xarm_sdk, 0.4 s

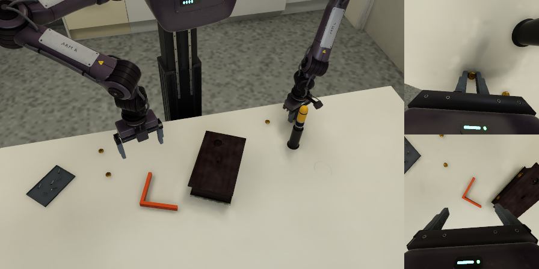R 352 -288 256, 0 0 -100, -8 100 0, 110. L 259 361 12, 0 0 -100, 22 -98 0, 19. Base. Camera 1029 -370 1100, -59 24 -77, 39 92 -1
right.set_servo_cartesian([352.0, -287.7, 256.3, 179.8, 0.0, -175.6])
right.set_gripper_position(850)
left.set_servo_cartesian([259.1, 360.9, 12.0, 180.0, 0.1, 12.4])
left.set_gripper_position(147)
base.move(0.0, 0.0, 0.0)

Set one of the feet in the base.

right.set_servo_cartesian([351.9, -287.5, 256.4, 179.8, 0.0, -175.6])
left.set_servo_cartesian([259.3, 360.7, 31.6, 179.9, 0.1, 12.4])
left.set_gripper_position(0)
base.move(-0.1, -0.1, 0.0)
